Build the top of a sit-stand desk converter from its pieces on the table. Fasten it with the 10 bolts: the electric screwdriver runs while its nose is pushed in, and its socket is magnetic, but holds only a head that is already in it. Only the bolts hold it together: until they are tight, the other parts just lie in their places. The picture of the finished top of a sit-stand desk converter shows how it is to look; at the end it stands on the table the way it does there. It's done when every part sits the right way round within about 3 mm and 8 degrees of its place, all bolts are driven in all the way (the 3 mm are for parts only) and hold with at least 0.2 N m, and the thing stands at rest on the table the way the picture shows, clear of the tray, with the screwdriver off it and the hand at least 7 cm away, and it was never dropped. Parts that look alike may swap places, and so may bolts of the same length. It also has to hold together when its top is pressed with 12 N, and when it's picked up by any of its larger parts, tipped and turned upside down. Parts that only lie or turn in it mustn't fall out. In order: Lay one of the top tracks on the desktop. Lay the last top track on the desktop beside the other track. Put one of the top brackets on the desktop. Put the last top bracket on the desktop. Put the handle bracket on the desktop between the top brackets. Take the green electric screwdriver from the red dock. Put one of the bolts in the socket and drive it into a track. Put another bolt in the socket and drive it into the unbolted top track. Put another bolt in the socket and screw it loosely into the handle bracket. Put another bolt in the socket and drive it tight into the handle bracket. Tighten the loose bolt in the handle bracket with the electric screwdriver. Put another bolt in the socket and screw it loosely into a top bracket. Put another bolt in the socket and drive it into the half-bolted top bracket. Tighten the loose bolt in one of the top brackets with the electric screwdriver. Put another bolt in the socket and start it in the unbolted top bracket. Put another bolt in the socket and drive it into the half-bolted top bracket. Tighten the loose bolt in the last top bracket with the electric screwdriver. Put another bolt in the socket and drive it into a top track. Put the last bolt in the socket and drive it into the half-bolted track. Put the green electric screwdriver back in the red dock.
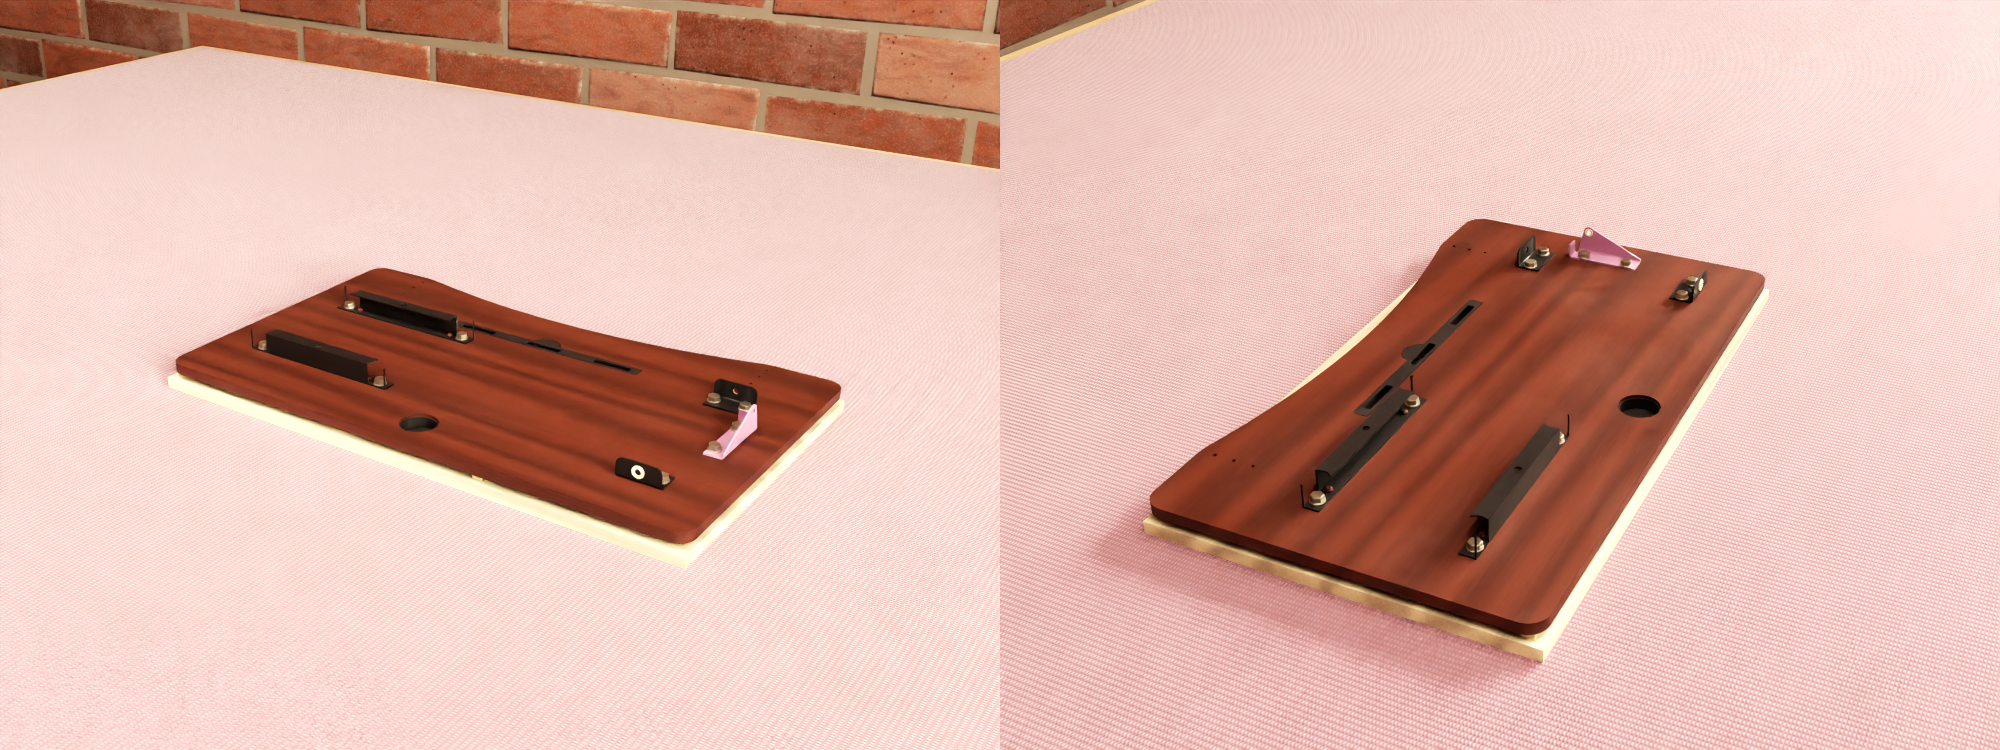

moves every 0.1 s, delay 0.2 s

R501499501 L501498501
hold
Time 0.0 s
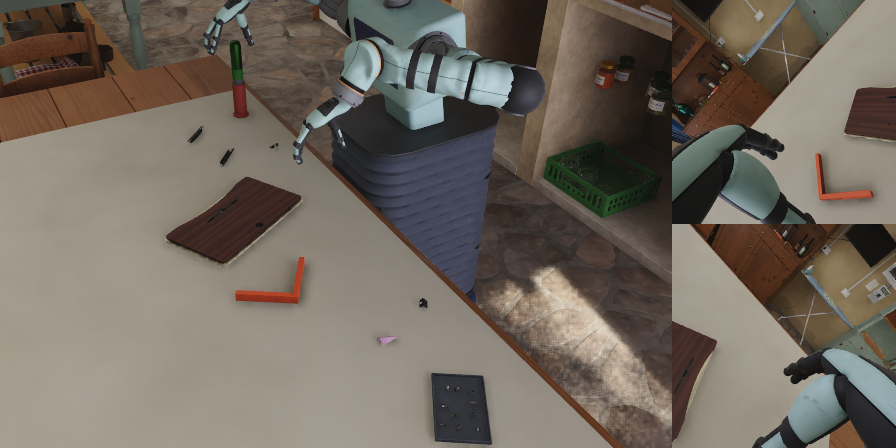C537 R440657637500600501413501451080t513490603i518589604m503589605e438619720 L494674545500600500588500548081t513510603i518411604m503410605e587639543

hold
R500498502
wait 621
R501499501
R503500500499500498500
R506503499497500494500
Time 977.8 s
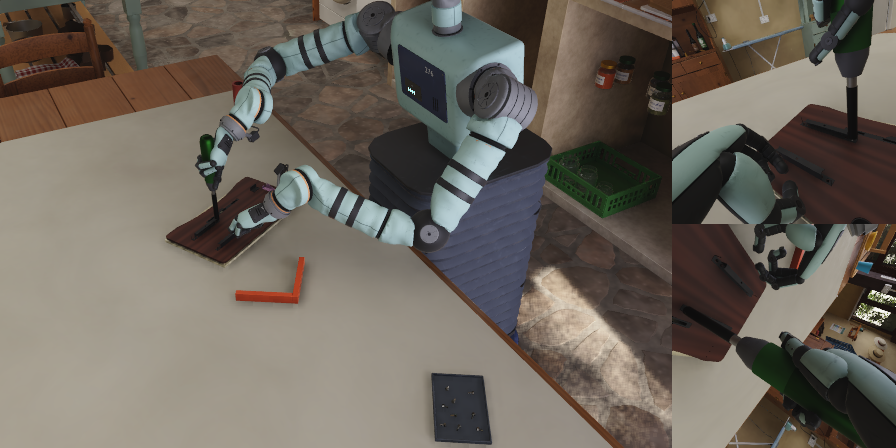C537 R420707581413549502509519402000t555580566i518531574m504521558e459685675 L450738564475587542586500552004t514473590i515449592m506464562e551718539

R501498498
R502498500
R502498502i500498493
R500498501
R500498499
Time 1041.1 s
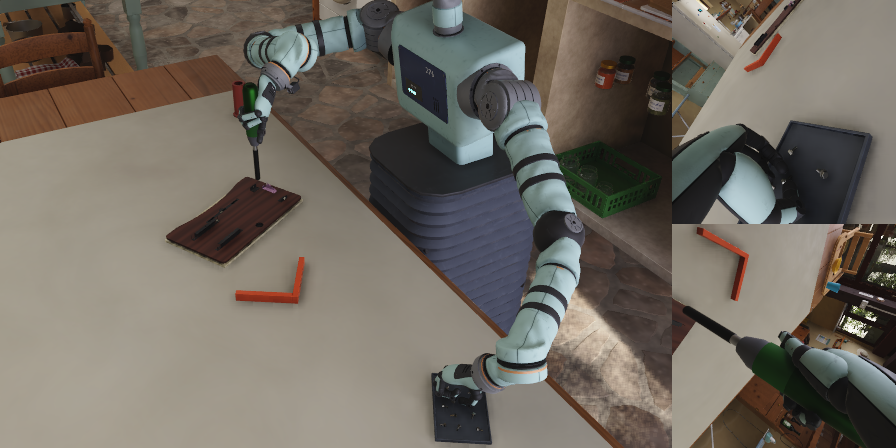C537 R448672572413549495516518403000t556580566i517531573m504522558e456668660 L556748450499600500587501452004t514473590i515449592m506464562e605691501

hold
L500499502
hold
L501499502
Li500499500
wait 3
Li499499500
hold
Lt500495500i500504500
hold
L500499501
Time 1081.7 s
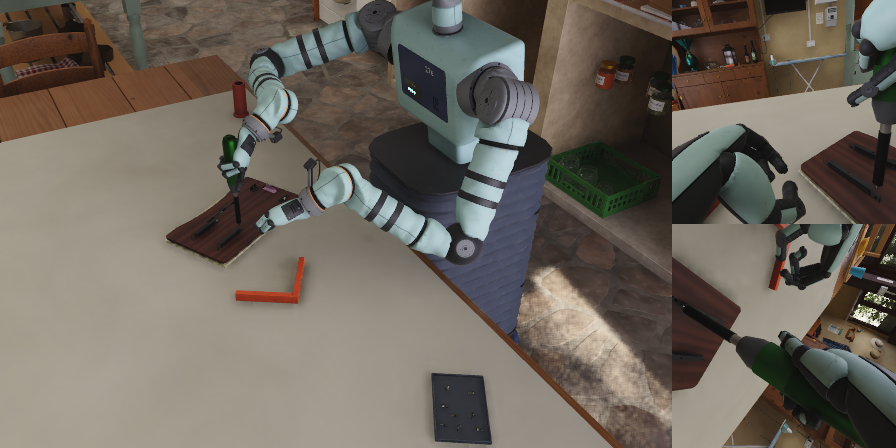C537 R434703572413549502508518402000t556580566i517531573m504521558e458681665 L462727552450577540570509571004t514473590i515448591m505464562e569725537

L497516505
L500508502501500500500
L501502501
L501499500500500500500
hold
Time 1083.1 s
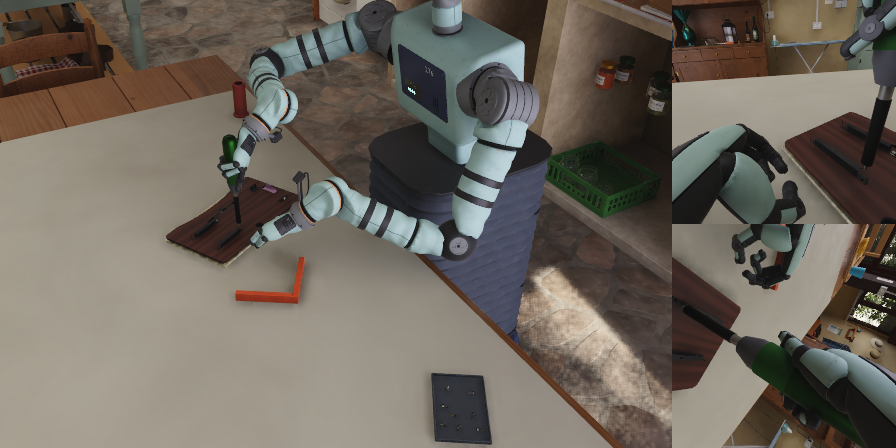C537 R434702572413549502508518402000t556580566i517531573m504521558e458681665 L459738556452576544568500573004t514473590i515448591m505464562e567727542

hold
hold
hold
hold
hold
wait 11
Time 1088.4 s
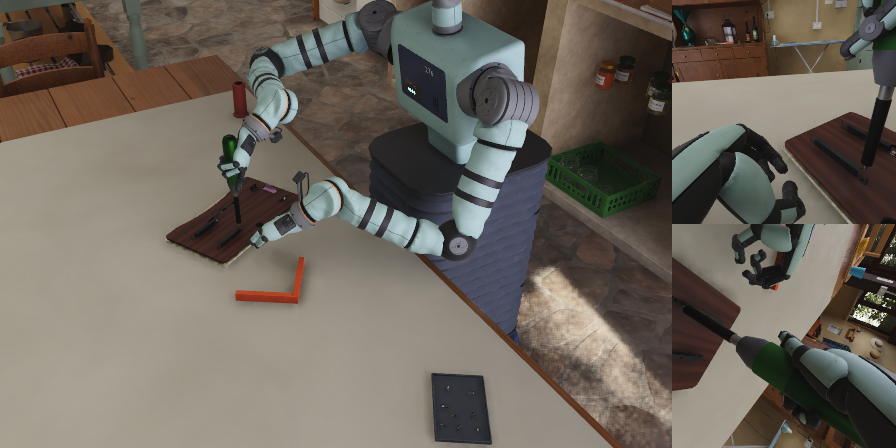C537 R434702572413549502508518402000t556580566i517531573m504521558e458681665 L459738556452576544568500573004t514473590i515448591m505464562e567727542

hold
hold
hold
hold
hold
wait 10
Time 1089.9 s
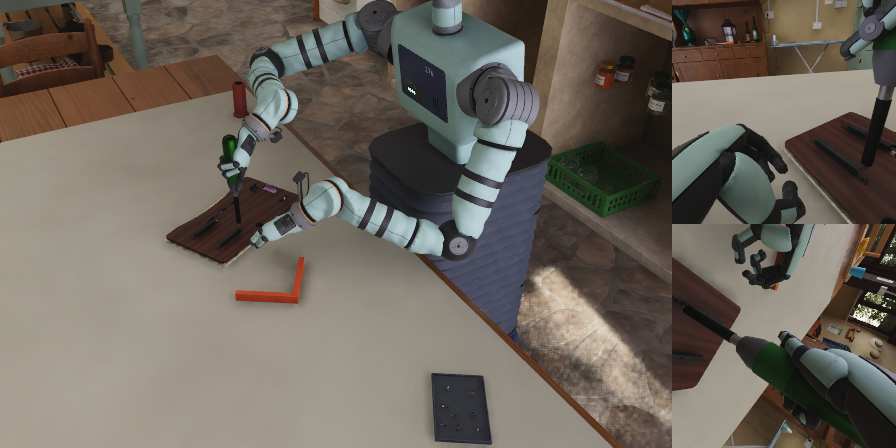C537 R434702572413549502508518402000t556580566i517531573m504521558e458681665 L459738556452576544568500573004t514473590i515448591m505464562e567727542

hold
hold
hold
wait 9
R502499501
R503503503
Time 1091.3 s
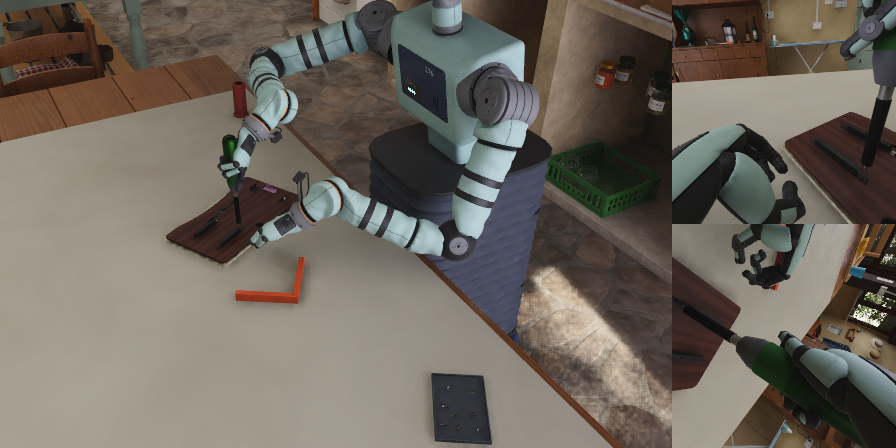C537 R434702572413549502508518402000t556580566i517531573m504521558e458681665 L459738556452576544568500573004t514473590i515448591m505464562e567727542

R503505504
R501503503
R501501501
hold
hold
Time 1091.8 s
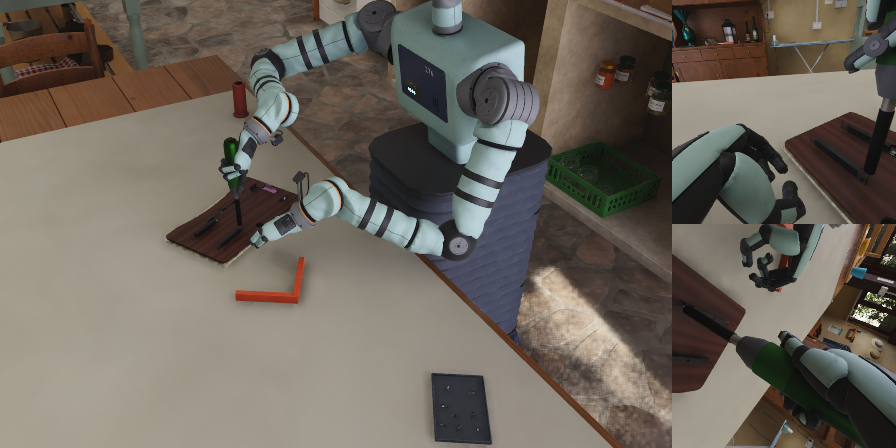C537 R435705573413549502508518402000t556580566i517531573m504521558e459682666 L459738556452576544568500573004t514473590i515448591m505464562e567727542

hold
hold
hold
hold
hold
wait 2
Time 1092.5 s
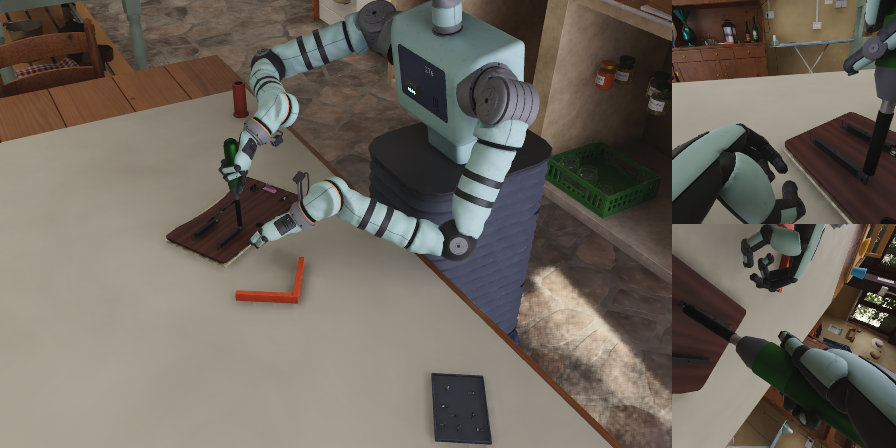C537 R435705573413549502508518402000t556580566i517531573m504521558e459683666 L459738556452576544568500573004t514473590i515448591m505464562e567727542

hold
hold
hold
hold
hold
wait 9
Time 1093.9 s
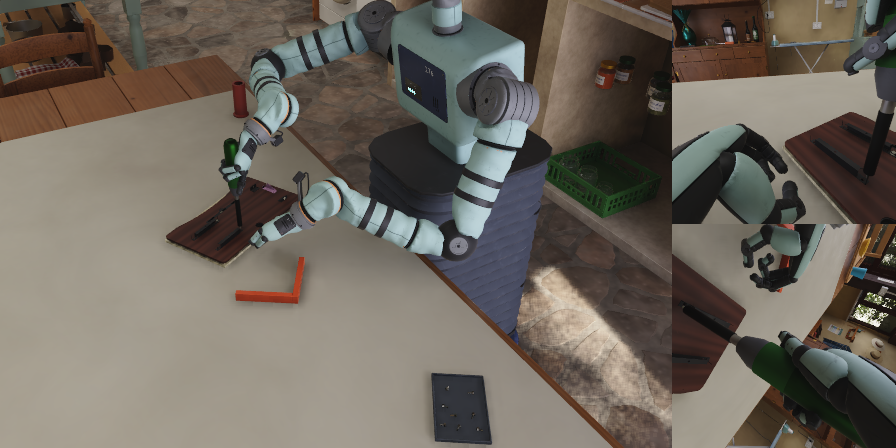C537 R435705573413549502508518402000t556580566i517531573m504521558e459683666 L459738556452576544568500573004t514473590i515448591m505464562e567727542

R501499500
R501500500
hold
R502498500
R502498499
R502498499
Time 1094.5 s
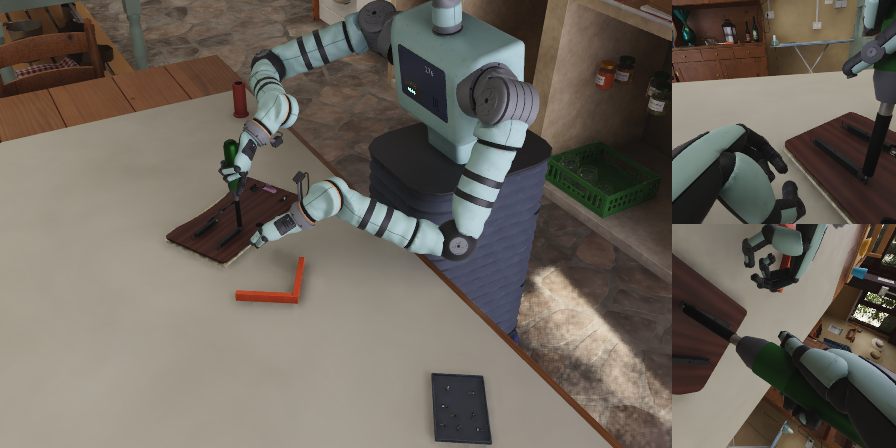C537 R435706573413549502508518402000t556580566i517531573m504521558e459683666 L459738556452576544568500573004t514473590i515448591m505464562e567727542

R502498499
R502499499
hold
hold
R501498501
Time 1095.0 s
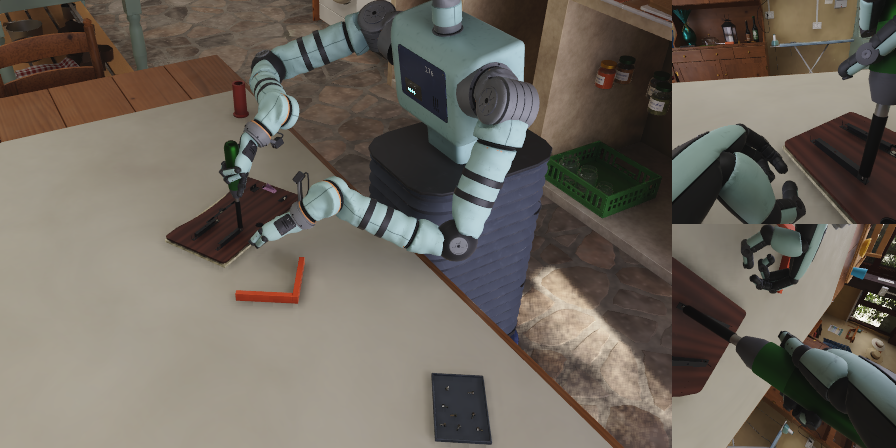C537 R435706572413549502508518402000t556580566i517531573m504521558e459683666 L459738556452576544568500573004t514473590i515448591m505464562e567727542

hold
R501499500
hold
R502498501
hold
R500498501
R500498500
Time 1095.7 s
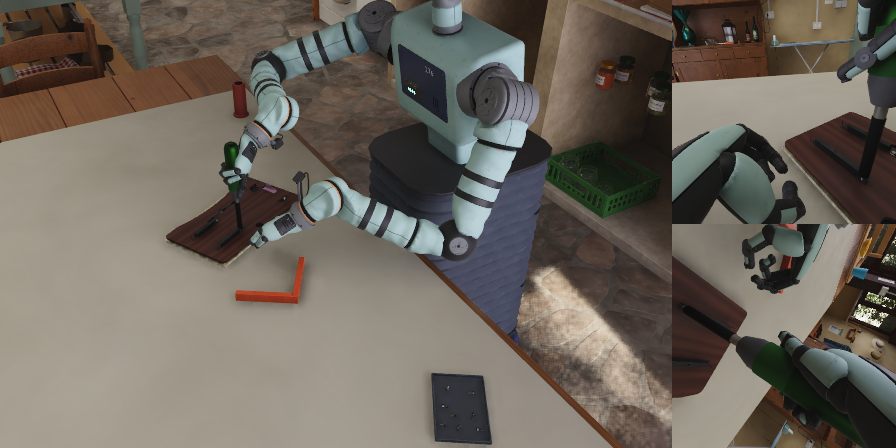C537 R435707572413549502508518402000t556580566i517531573m504521558e459684666 L459738556452576544568500573004t514473590i515448591m505464562e567727542

R502498499
R503498500
R501498501i500498493
hold
R502498501
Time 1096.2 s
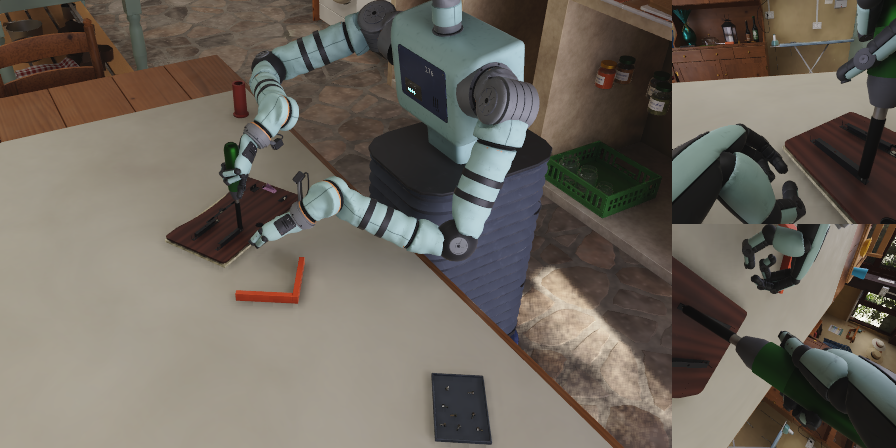C537 R435707572413549502508518402000t556580566i517531573m504521557e459684665 L459738556452576544568500573004t514473590i515448591m505464562e567727542

hold
R502498500
hold
hold
hold
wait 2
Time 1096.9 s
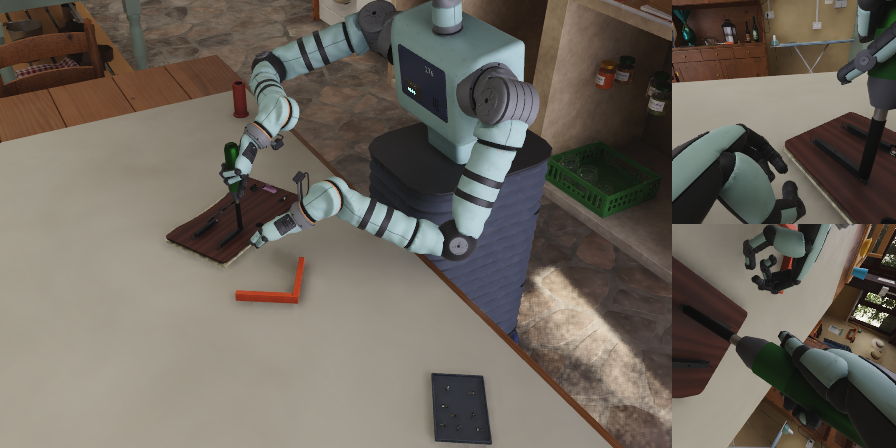C537 R435707572413549502508518402000t556580566i517530573m504521557e459684666 L459738556452576544568500573004t514473590i515448591m505464562e567727542

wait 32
R500497501
hold
R501498501
R501500501
R500500501
hold
R501499501
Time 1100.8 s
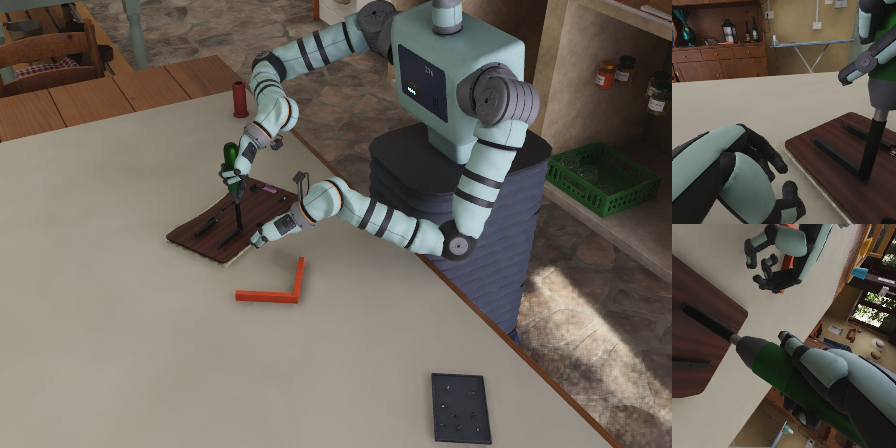C537 R435707572413549502508518402000t556580566i517530573m504521557e459684666 L459738556452576544568500573004t514473590i515448591m505464562e567727542

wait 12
R501498500
R502498500
R503498499
R504498499
R502498500
R500498502e499496501
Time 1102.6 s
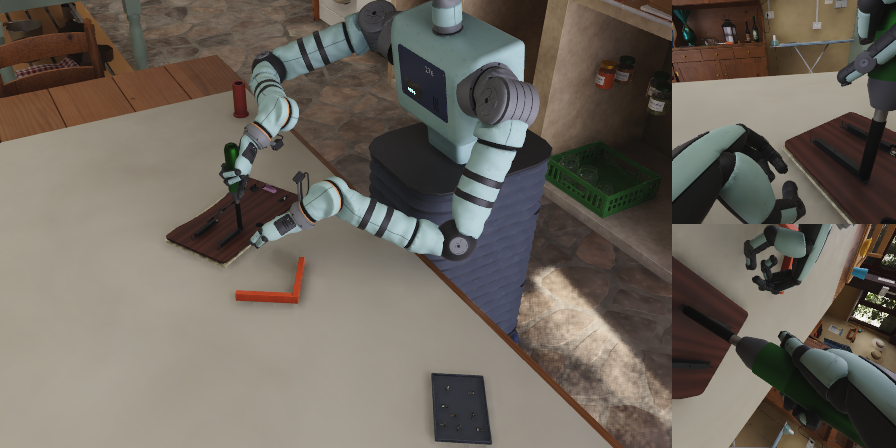C537 R435708572413549502508518402000t556580566i517530573m504521557e459684666 L459738556452576544568500573004t514473590i515448591m505464562e567727542

hold
R501498499
R501498499
R502498502
R501498502
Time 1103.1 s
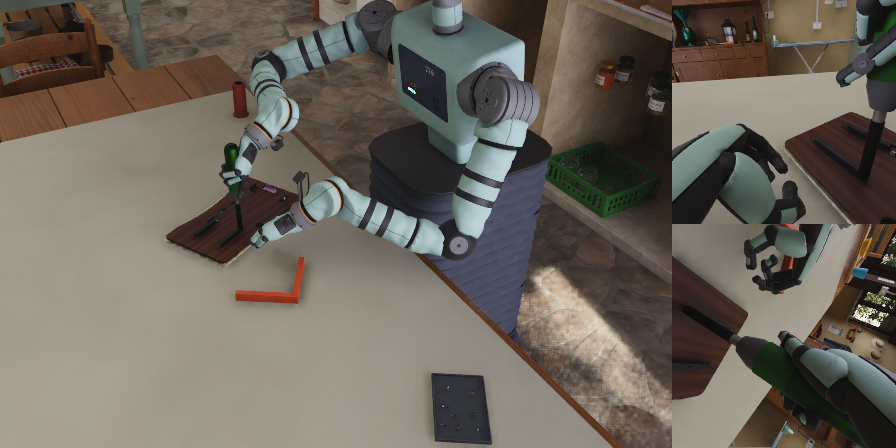C537 R435708572413549502508518402000t556580566i517530573m504521557e459683666 L459738556452576544568500573004t514473590i515448591m505464562e567726542

R500498499
R501498499
R503498501
R502498502
R499498501
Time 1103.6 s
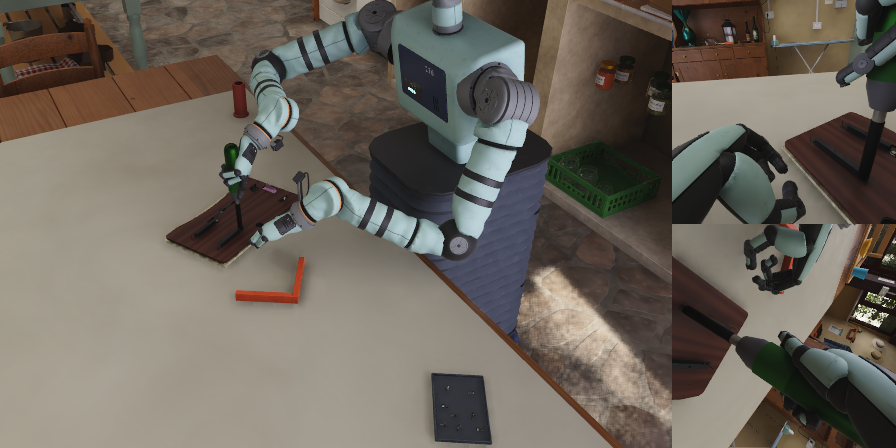C537 R435708572413549502508518402000t556580566i517530573m504521557e459683665 L459738556452576544568500573004t514473590i515448591m505464562e567726542

R500498500
R503498500
hold
R501499501
R500499501
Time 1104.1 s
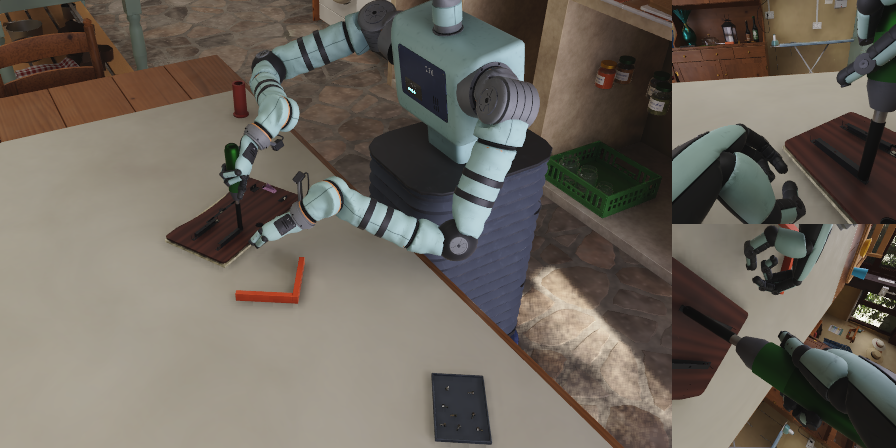C537 R435708572413549502508518402000t556580566i517530573m504521557e459683666 L459738556452576544568500573004t514473590i515448591m505464562e567726542

hold
hold
hold
hold
hold
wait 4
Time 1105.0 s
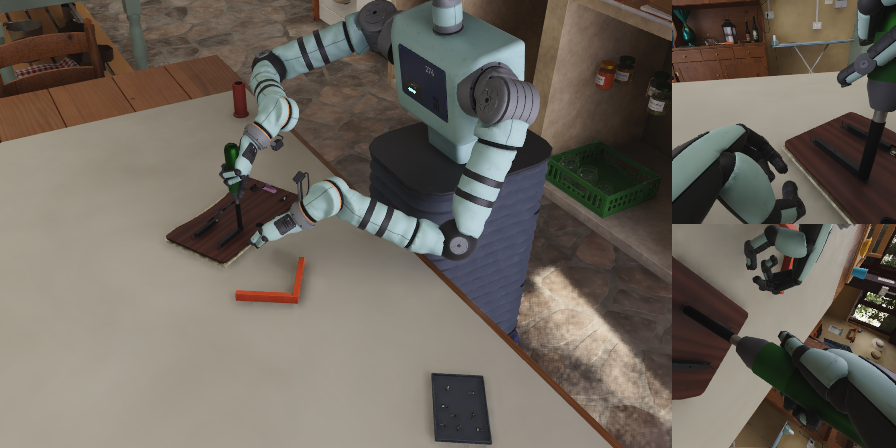C537 R435708572413549502508518402000t556580566i517530573m504521557e459683666 L459738556452576544568500573004t514473590i515448591m505464562e567726542

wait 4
R501500500
R501501500
R501502501
hold
R500501500
hold
